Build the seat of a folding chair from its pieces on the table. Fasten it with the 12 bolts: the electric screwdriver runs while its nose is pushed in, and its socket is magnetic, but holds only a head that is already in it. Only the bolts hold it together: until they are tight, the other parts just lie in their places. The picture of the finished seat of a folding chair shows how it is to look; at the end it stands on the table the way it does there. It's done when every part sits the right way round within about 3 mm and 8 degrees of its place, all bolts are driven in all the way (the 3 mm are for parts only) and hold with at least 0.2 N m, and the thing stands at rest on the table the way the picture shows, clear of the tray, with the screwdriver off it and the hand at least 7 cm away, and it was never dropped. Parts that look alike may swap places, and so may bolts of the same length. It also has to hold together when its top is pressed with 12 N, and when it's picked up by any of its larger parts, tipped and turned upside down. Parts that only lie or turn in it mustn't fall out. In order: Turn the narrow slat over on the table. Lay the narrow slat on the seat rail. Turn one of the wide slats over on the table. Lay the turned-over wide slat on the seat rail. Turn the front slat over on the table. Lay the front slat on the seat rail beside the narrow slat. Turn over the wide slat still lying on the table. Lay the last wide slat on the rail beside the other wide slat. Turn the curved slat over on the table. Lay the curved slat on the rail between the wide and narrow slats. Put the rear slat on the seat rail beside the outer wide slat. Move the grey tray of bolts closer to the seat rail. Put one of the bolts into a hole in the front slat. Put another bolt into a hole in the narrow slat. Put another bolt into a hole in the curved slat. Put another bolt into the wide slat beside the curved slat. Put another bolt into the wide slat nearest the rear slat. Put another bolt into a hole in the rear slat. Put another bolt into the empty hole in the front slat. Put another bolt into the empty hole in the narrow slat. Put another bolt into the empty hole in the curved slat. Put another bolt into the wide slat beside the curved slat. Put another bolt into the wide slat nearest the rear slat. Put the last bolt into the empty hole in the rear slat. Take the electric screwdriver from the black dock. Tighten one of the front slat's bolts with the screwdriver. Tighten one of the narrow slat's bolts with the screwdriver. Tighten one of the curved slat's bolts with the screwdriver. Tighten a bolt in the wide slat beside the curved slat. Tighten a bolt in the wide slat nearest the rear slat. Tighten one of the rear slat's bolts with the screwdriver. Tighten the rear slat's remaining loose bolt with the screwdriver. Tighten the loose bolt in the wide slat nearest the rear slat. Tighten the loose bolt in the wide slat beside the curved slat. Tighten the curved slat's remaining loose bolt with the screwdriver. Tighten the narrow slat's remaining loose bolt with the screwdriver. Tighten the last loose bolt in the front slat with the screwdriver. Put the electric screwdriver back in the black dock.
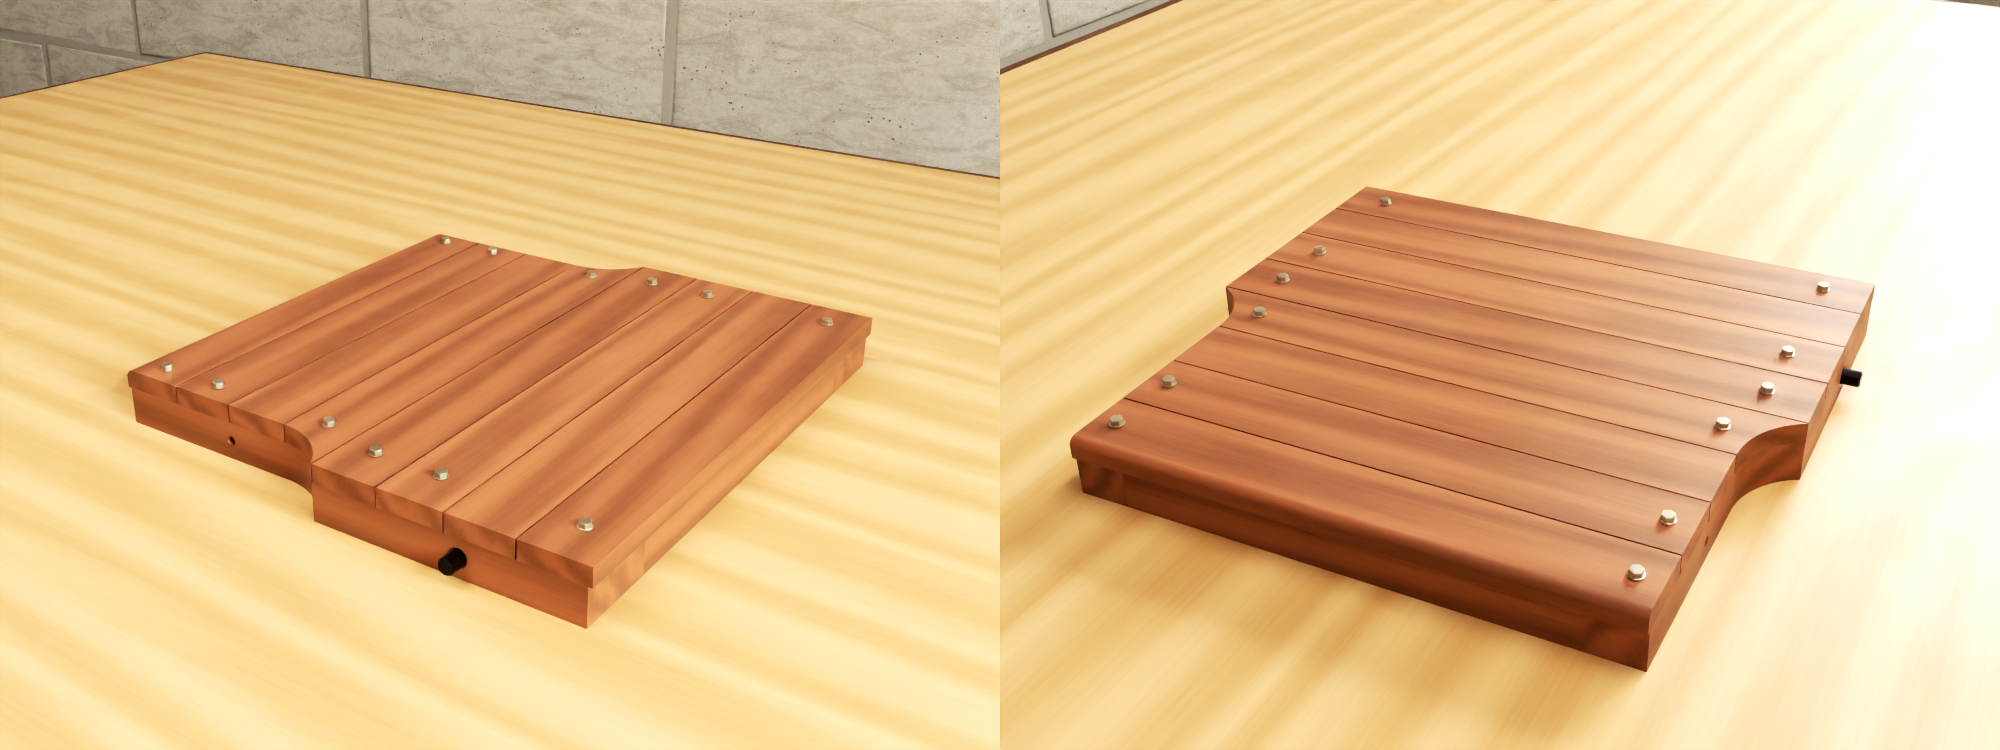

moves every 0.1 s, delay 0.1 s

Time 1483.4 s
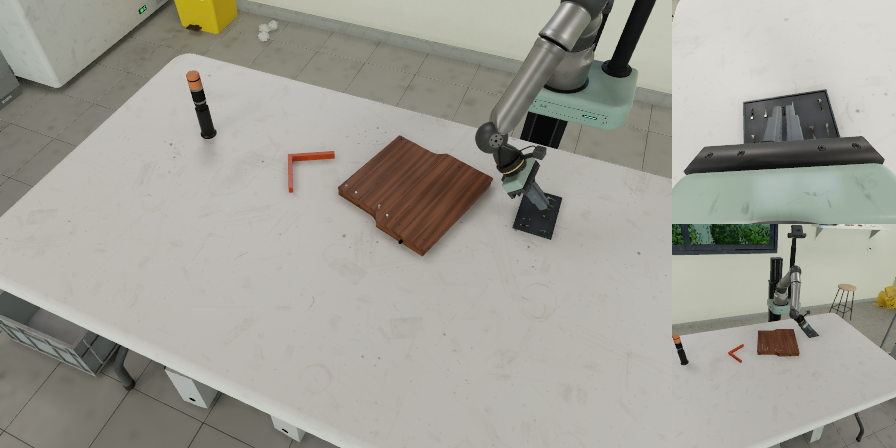C551 R621766478563571467453501412006e634665544

R462484495507494515500
R460487494508493516500
R460489494508493516500
R461491495507494516500
R460492496506494517500e502513489
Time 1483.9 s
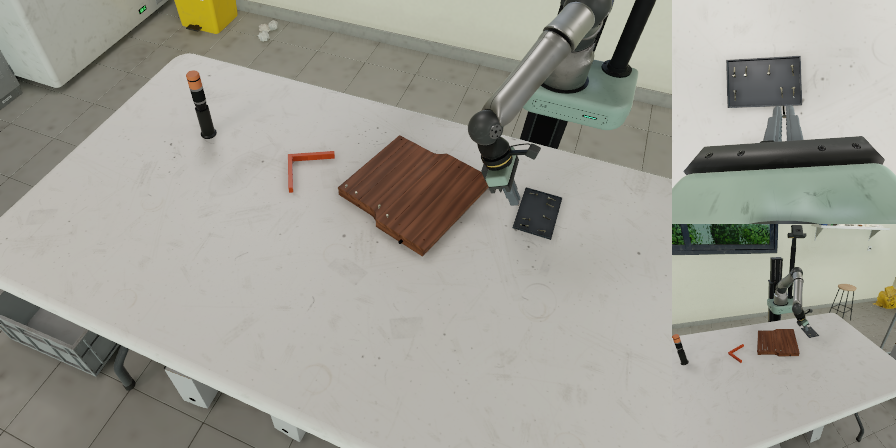C551 R599758475542590485463501407006e635667541

R460494496505494517500
R459496495505494517500
R458496494505494518500
R459497494505493518500
R460497494504493517500
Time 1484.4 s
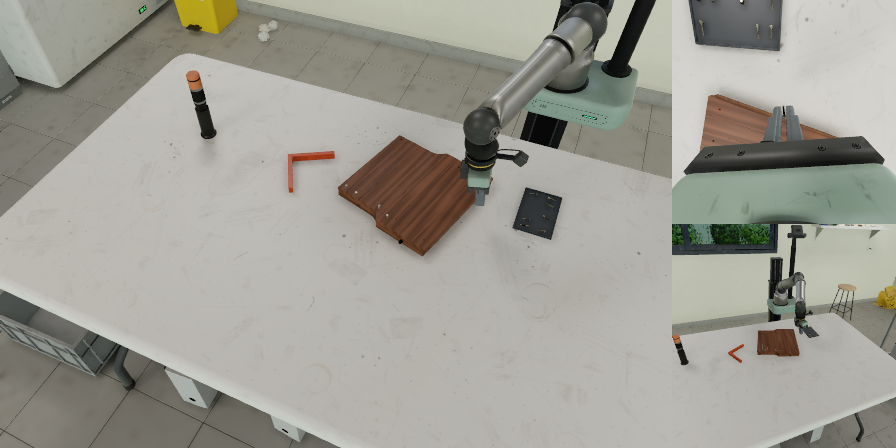C551 R576755472512599497474501403006e634676535

R459499494504494517500
R459500494503494518500
R460501494503493518500
R459500494502493518500
R459504493502494518500
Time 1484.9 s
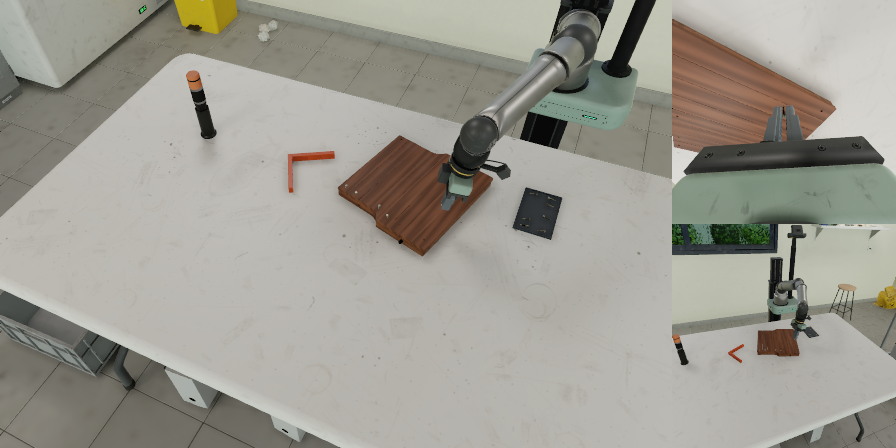C551 R556754469482598503486501401006e630686531

R459507494502494518500
R459509494501494518500
R461510494500494518500
R473512495500495513500
R486514498500497506500
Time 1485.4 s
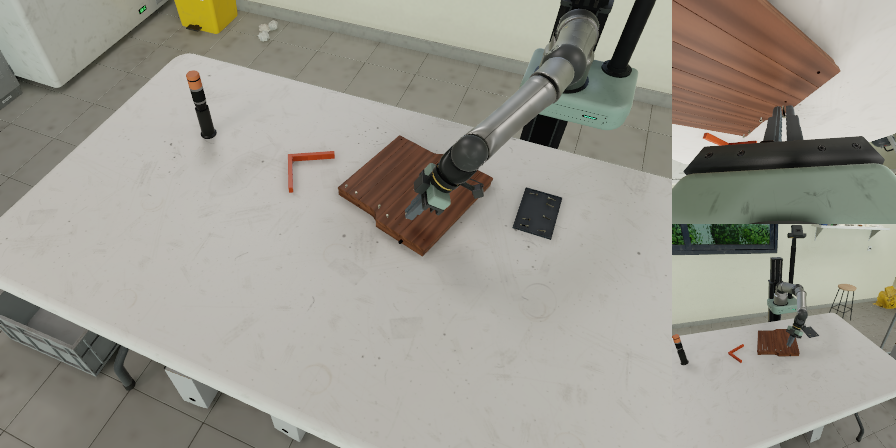C551 R532758465449586501498501400006e627697528

R495510500500499502500
hold
hold
hold
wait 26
R501501500
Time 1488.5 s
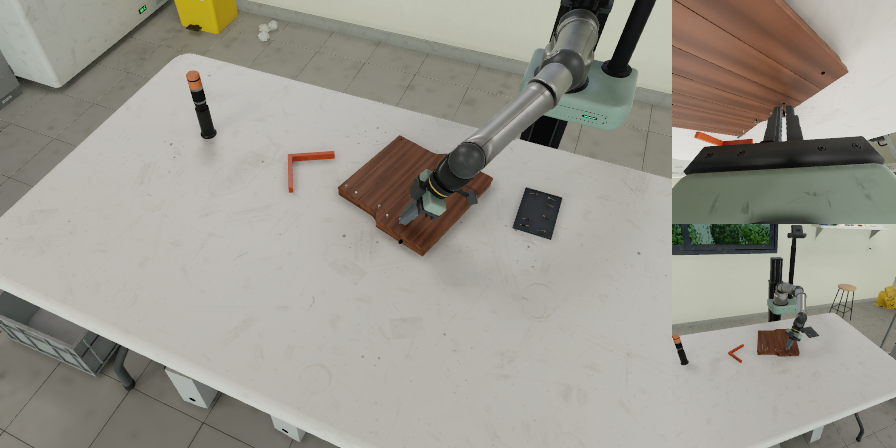C551 R530761464446584501500500400006e627700527

R501502499
R501502499
R500502500
hold
R499501500
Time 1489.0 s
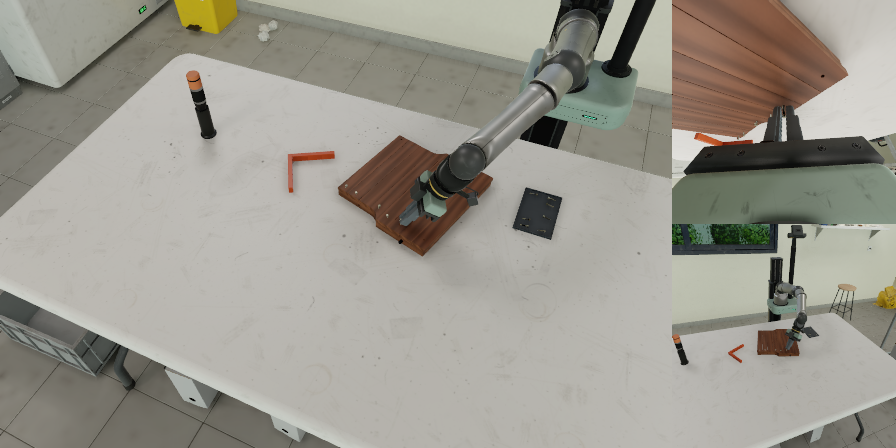C551 R530762464446584501500500400006e627700527

R499501500
R499502500
hold
R500503500
R500503500
